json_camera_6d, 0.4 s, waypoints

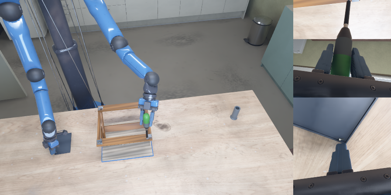R -584 340 1419, -15 79 60, 73 50 -48, 0. L -2 129 1151, -12 98 15, 97 15 -17, 38. Base. Camera 2051, -3 -67 -74
{"right": {"position": [-0.584, 0.340, 1.419], "rotation": [0.672, -0.364, 0.645, 0.726, 0.497, -0.476], "gripper": 0.000}, "left": {"position": [-0.002, 0.129, 1.151], "rotation": [0.187, -0.124, 0.975, 0.975, 0.149, -0.168], "gripper": 0.038}, "base": [0.000, 0.000, 0.000]}

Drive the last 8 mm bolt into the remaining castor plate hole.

{"right": {"position": [-0.585, 0.341, 1.422], "rotation": [0.672, -0.357, 0.649, 0.725, 0.495, -0.478], "gripper": 0.000}, "left": {"position": [-0.002, 0.131, 1.152], "rotation": [0.187, -0.124, 0.975, 0.975, 0.148, -0.168], "gripper": 0.029}, "base": [0.000, 0.000, 0.000]}
